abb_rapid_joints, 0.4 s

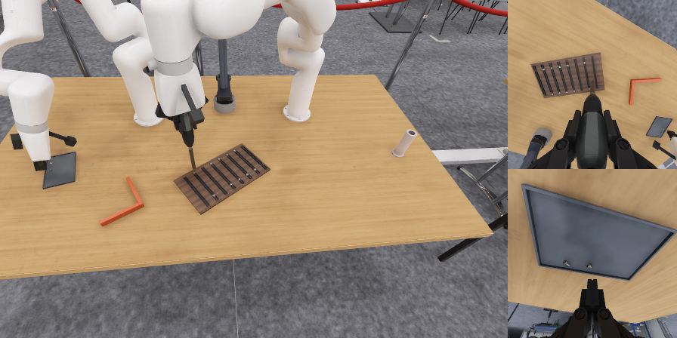R joints 54 -27 -105 146 -82 27 -102, 357 -632 811, 17 -30 -94, 87 50 0, 0. L joints 32 29 23 66 -10 88 78, 472 -109 1073, -1 0 -100, 43 -90 -1, 30. Camera 1005 -18 1514, -63 11 -77, 11 99 6
T_ROB_R: MoveAbsJ [53.8,-27.0,-105.1,146.1,-81.8,27.0,-102.4], vmax, fine, tool0;
T_ROB_R: g_MoveTo 0.0;
T_ROB_L: MoveAbsJ [31.6,29.1,23.0,65.7,-10.4,87.8,77.7], vmax, fine, tool0;
T_ROB_L: g_MoveTo 29.7;

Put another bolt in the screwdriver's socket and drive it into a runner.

T_ROB_R: MoveAbsJ [56.2,-28.2,-108.3,145.7,-85.3,27.1,-99.9], vmax, fine, tool0;
T_ROB_L: MoveAbsJ [31.7,29.2,23.0,65.3,-10.4,88.1,77.6], vmax, fine, tool0;
T_ROB_L: g_MoveTo 0.0;
